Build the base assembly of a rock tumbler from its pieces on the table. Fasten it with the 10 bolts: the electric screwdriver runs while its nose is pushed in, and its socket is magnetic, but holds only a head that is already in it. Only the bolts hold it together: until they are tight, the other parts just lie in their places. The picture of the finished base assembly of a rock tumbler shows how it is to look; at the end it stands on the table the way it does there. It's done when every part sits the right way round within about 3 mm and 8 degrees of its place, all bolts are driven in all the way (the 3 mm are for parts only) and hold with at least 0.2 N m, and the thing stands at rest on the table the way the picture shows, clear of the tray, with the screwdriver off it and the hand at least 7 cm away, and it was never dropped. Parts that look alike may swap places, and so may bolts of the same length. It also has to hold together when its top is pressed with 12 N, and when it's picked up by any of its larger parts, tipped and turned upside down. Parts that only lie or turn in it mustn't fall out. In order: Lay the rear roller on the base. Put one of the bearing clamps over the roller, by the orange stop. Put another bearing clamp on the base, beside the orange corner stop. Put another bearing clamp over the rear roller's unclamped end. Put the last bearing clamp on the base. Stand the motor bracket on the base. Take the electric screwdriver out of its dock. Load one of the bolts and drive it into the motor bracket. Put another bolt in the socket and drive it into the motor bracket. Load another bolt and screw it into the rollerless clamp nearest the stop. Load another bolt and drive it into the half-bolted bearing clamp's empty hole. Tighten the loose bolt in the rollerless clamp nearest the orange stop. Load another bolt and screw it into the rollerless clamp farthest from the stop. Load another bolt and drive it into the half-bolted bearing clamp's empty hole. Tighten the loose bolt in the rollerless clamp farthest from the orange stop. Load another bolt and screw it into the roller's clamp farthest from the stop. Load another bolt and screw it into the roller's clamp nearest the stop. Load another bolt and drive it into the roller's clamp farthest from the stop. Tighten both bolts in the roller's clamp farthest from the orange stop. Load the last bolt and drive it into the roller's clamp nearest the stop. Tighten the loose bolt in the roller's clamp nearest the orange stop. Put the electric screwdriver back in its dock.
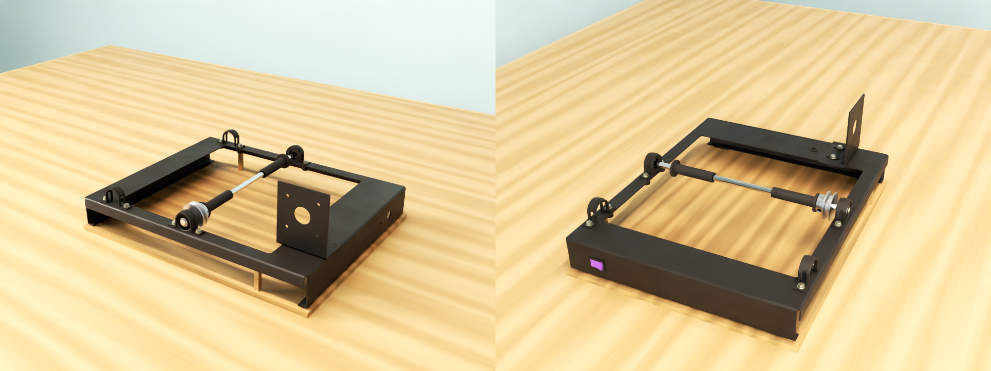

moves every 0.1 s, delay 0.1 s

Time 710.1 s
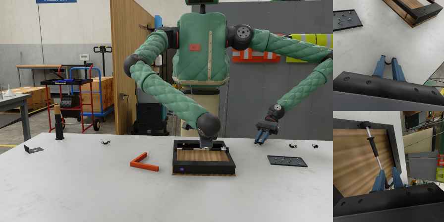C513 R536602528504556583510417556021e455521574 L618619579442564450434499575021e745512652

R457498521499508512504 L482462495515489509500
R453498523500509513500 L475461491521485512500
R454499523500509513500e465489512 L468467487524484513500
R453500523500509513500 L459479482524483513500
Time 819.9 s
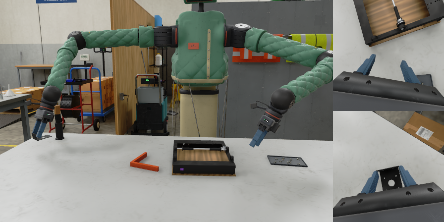C513 R345606562473590465435509575057e360487688 L591601511458591502561527574073e707516591

R557500500502504488500 L548500517488533486500
R557500501502504488500 L548501518490534486512
R558497501502504488500 L547500517491534486500e513485509
R557497502502504488500 L544503517493534487503
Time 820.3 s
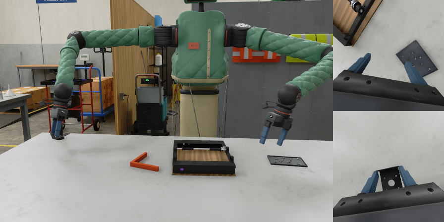C513 R369606561487594469442519580057e361487686 L611602518478598501593520531097e716509597

R556498502502504489500 L537508514496531488500
R557498501502504489500 L529515510498527489500
R557499501502504488500e503500477 L519516507499521491500
R558499501503504488500 L513513505499514494500e495501495
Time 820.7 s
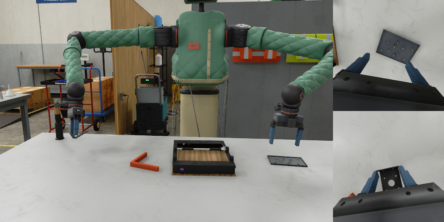C513 R392605561500596472451525583057e361488682 L626607522495600501599505488100e718508599

R558497501503504489500e504502476 L507507504499507497500
R558496502503504489500
R556498504503504489500
R556495503503504489500 L500496500500500500500
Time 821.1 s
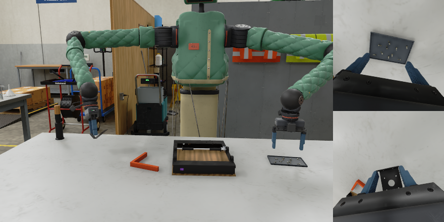C513 R417605561515596475461529587057e362489675 L629610523500600500598500478100e719508599

R557498504504504489500
R557498502504503489500e508504470
R558498501504503489500
R557498499503504489500
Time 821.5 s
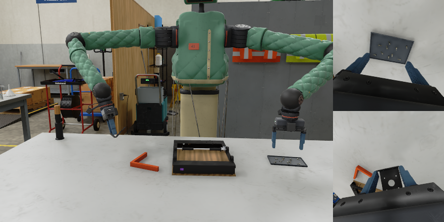C513 R441604561529593479470529591057e365490665 L629609523500600500598500478100e718506599

R558500500504504489500e511510466
R557497501504504489500
R558497502504504489500
R555498503505504489500e514511467
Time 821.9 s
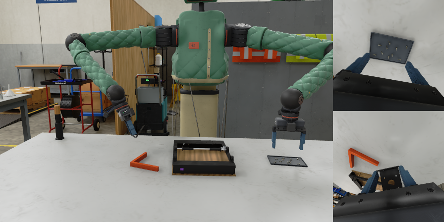C513 R465604560542589482481528594057e368494653 L629610523500600500598500478100e718507599

R556498503505503489500
R555496502505503489500
R555497503505503489500e518515467
R556498503505503490500
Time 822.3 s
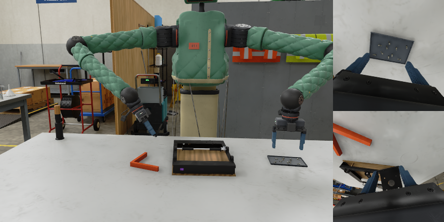C513 R489603560555582486490523597057e374499641 L629610523500600500598500478100e718507599

R556498502505503490500
R557497502505503489500e523519468
R555496502505503489500
R556495502506503490500
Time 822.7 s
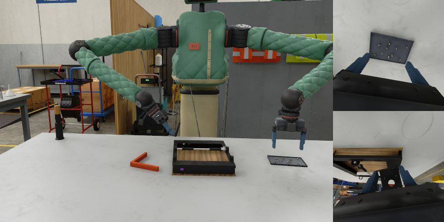C513 R513603560566574490497517599057e383506628 L629610523500600500598500478100e718507599

R555496503506503490500
R555494502506503490500e528524472
R553496503506503490500
R551496502505502490500
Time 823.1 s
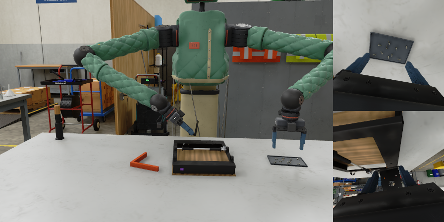C513 R536601560576565493503508600057e393514616 L629610523500600500598500478100e718507599

R543498502505502492500e525527482
R534501503504502494500
R525503502503501495500
R517503502502501496500
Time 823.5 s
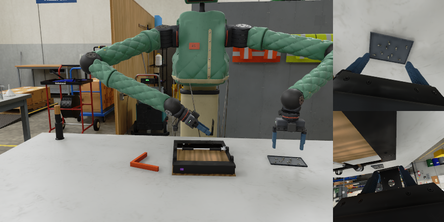C513 R554602560582556495506500600057e401523610 L629610523499600500598501478100e718507599

R508501501
hold
hold
hold
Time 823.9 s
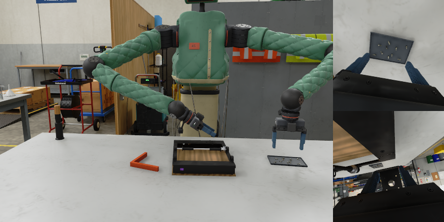C513 R557603560584554495507499600057e403525610 L629610523499600500598501478100e718507599

hold
hold
hold
hold
hold
hold
R500499502
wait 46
R499504501
R499512501501499499500
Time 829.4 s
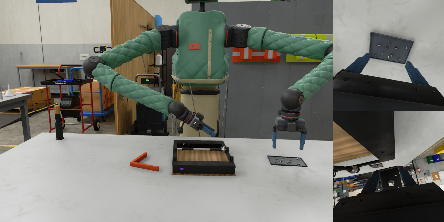C513 R557604560584554495506499600057e403525610 L629610523499600500598501478100e718507599

R500515502
R500513502
R500508501
hold
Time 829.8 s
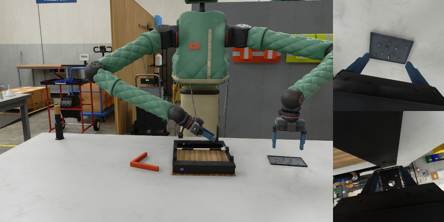C513 R557610560584554496506498600057e404532612 L629610523499600500598501478100e718507599

hold
hold
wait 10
R499499501
R498500501
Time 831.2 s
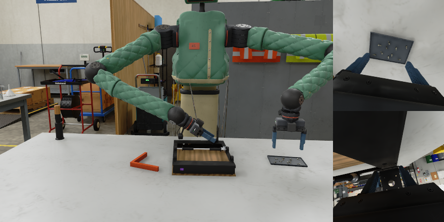C513 R557610560584554496506498600057e404532612 L629610523499600500598501478100e718507599

R498500501
R498500501
R499500501
hold
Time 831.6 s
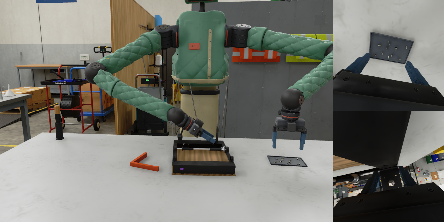C513 R556611560584554496506498600057e404533613 L629610523499600500598501478100e718507599

hold
R499498501
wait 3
R499499501
R499500501
Re504500497
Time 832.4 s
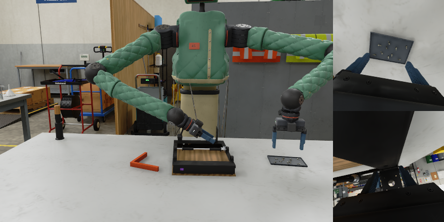C513 R556611559584554496506498600057e404534613 L629610523499600500598501478100e718507599

R500500502e504500497
R500500501
R499501502
R500501501
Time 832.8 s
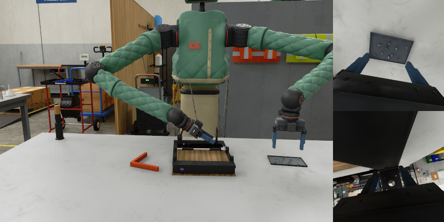C513 R556612560584554496506498600057e404532612 L629610523499600500598501478100e718507599

hold
hold
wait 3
R500501501500501501515
R500501501500501501513
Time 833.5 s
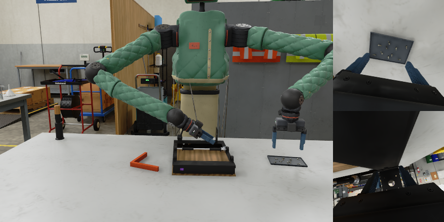C513 R556612560584554496506498600057e404532612 L629610523499600500598501478100e718507599

hold
hold
hold
R499498502
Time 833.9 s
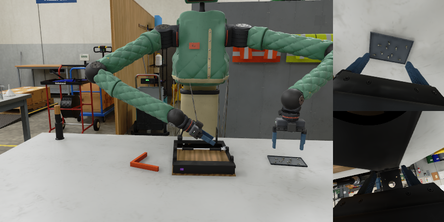C513 R556613559584554496506498600070e405532612 L629610523499600500598501478100e718507599

hold
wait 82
L500498501500500500494
R497493501 L497496501500495500500
R492484501 L492493502500487500470
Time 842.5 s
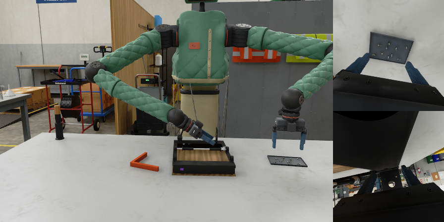C513 R556612560584554496507498600070e404531612 L629610523499600500598501481094e718507599

R488476502499499500500 L490493502500485500500
R487472502499499501500 L492495502500488500473
R485466504499499503500 L494497502500491500500
R481460504497498505500 L496498502500493499472
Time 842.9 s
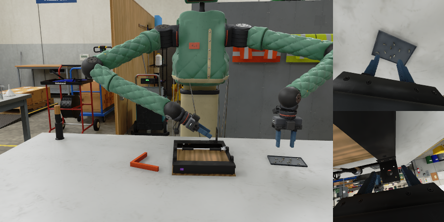C513 R550601560583556496506499600070e398522613 L625608524499600500600501499046e717508598

R478455505496497506500 L496499502500494499500
R475455506497497507500 L496499502500494500485
R473453507497497507500 L496502502500489500500
R472453509496496507500 L495507502499483500500
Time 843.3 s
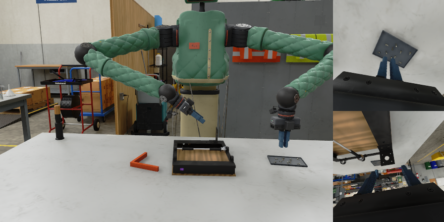C513 R540582562577563496502504600070e390503617 L624609524500600500599500511010e716509598

R468458510496496507500 L495513503499475500500e491511493
R463465511497496508503 L495517502500469500500
R455474513497496508500e477477531 L495520502500467500500
R450485514497496508500 L495520502500469500500
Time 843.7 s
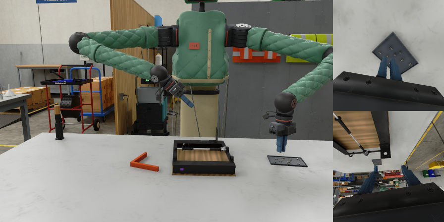C513 R525567567570572497495509599073e380491629 L621616524499600500586501551010e714513597

R445493513497496507495 L496516501500473500500
R445499513497496507500 L497512501500481500500
R447500512497496507500e482494538 L497505501499489500500
R448501513497496507500
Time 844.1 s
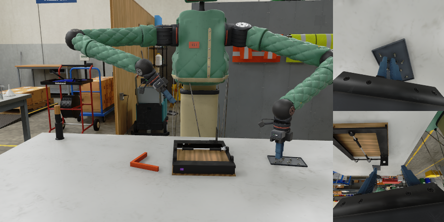C513 R502566573562578497489513598068e370487648 L620622524499600499567501574010e712517597

R449501514498496507500 L500499501500499500500
R448501514498496507500 L501499501
R448500513498495507500
R448501513498495508500
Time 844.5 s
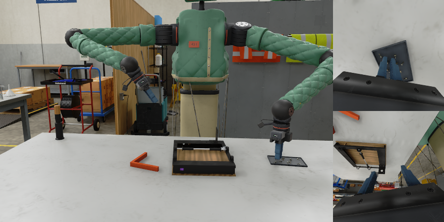C513 R480567579554584497481515597068e364485668 L619622524499600499567501575010e712517596

R447501513498496508503
R447500511498496507497
R447500511498496507500
R447500512498495507500
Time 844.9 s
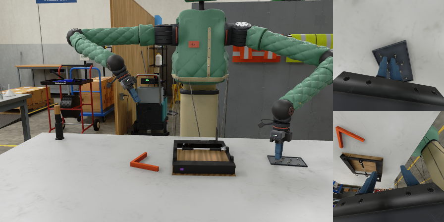C513 R457568584546589498474516595065e361484685 L619622524499600499567501575010e712517596

R448499514498495508500
R449498514498496508500 L501499501
R448498513499496507500e499503528
R448498513499495507503
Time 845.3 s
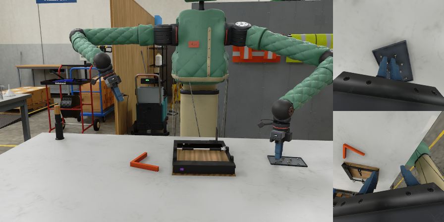C513 R435568590536593498466515593065e360483702 L619622524499600499567501575010e712517596

R450498513499495507500
R448498512499495508500e501502522
R449500512499496507494 Le496501495
R447500514499496507500e502504520
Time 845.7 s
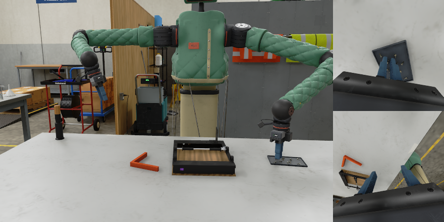C513 R413568596527596499458513590068e361484714 L620622525500600499567501575010e713518596

R447499514499495508500
R447500514499495508500e502505516
R448498512499495507500 Le495499496
R448501513500495507500e502503511
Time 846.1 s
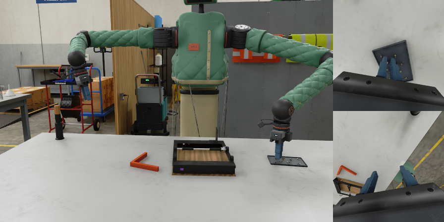C513 R389568602517599499451509586062e362483725 L619622525500600499567501575010e713518596

R449500513500495508500 Le495499496
R448500513500495508503e502507509
R450495511499495507500 Le495497496
R453500513500496506500e502507506
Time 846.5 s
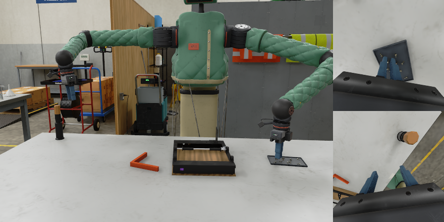C513 R367570607507600500444504582065e364484731 L619622525500600500567501575010e713519596

R458497511500496506495 Le495497496
R467503510500497505500e500507500
R475501507500498505500 Le495498496
R483505506500499503500e499507496
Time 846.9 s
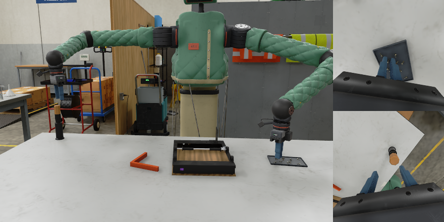C513 R352571612500600501440500580060e365484733 L619622525500600500567501575010e713518596

R491499502500499502500 Le495498497
Re499506495
R500497500 Le495497496
Re499506495
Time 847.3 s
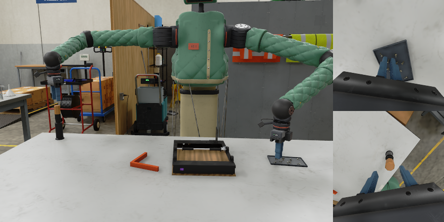C513 R349572612499600501439498579060e365484734 L619622525500600500567501575010e713518596

hold
hold
hold
hold
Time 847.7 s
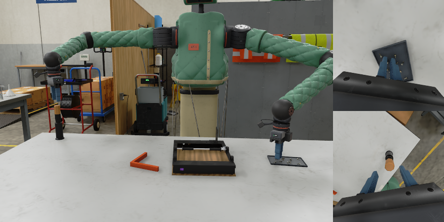C513 R349571612499600501439499579060e365485734 L619622524499600499567501575010e713518596

hold
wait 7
R501500502500496500494
R499504503500487500500
R498510504500480500490
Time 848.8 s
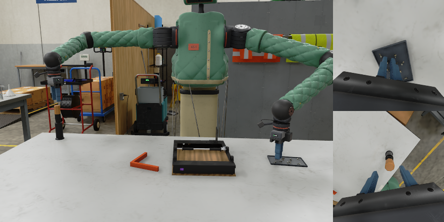C513 R349572612499600501436499576055e365485734 L619622524499600499567501575010e713518596

R498516503500479500500
R500520503499483500500
R501521502
R501522501500498501500
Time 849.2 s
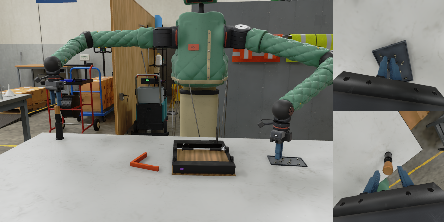C513 R348580613499600500418499557050e364484732 L619622524500600499567501575010e713518596

R501521500
R501519500500500500500
R501515501
R501508502
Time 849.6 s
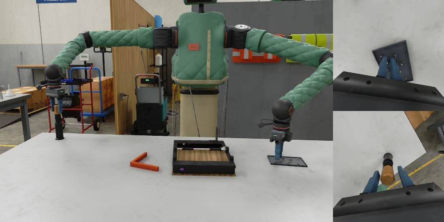C513 R348589613499600500417499556050e363484728 L619622524499600499567501575010e713518596

hold
hold
hold
hold
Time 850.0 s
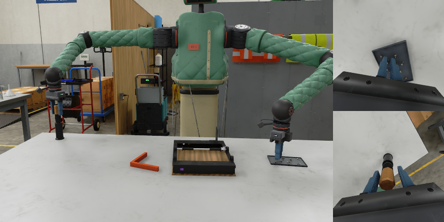C513 R348591613498600500417499556050e363484728 L619622524499600499567501575010e713518596

hold
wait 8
R501498500500500500460
R501498500500500500460
R501498501500500500460
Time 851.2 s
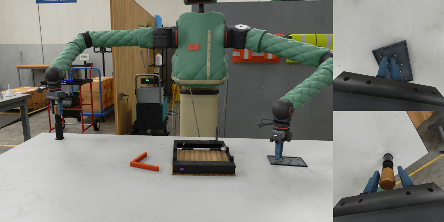C513 R348591613499600500417499556044e363484728 L619622524499600499567501575010e713518596

R502498501500500500460
R500499502500500501490
R500499502500500501490
R500499502500500500490
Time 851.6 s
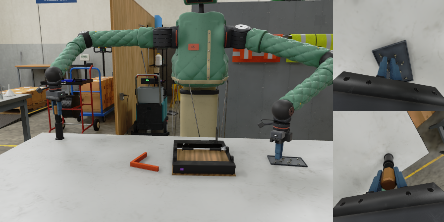C513 R348591613499600499417499556031e363484728 L620622524499600499567501575010e713518596

hold
hold
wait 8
R500494502e499504496
R500486503
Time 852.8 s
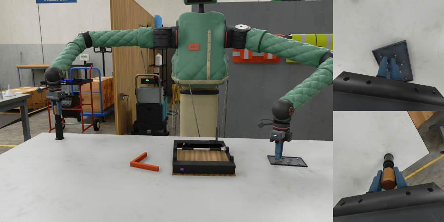C513 R348591613499600499417500556031e363484728 L619622524499600499567501575010e713518596

R500476503
R501468502
R502466502
R502465501e501502503
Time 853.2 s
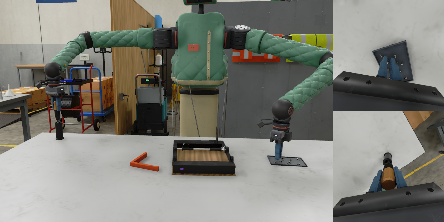C513 R348581614499600500417499556031e364484733 L619622524499600499567501575010e713519596

R501468500
R501471500
R501476500
R501482500
